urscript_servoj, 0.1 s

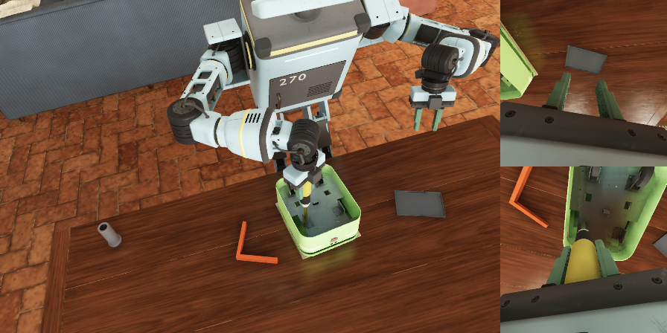R joints 120 32 -92 94 97 -91 32, 516 -145 1011, -1 0 -100, -50 87 0, 36. L joints 79 60 -42 133 79 -103 43, 409 267 1012, 24 -9 -97, 34 94 -1, 40. Torso joints 439. Base. Camera 1095 -323 1862, -64 5 -77, 23 97 -13
servoj([2.0985, 0.5595, -1.6140, 1.6485, 1.6872, -1.5902, 0.5641]) # right
rq_move(172) # right
servoj([1.3742, 1.0514, -0.7325, 2.3231, 1.3770, -1.7944, 0.7440]) # left
rq_move(162) # left
set_torso([0.439])
set_base([0.000, 0.000, 0.0000])

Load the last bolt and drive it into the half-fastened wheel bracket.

servoj([2.0898, 0.5611, -1.6184, 1.6536, 1.6761, -1.5805, 0.5667]) # right
rq_move(196) # right
servoj([1.3756, 1.0500, -0.7328, 2.3214, 1.3769, -1.7953, 0.7435]) # left
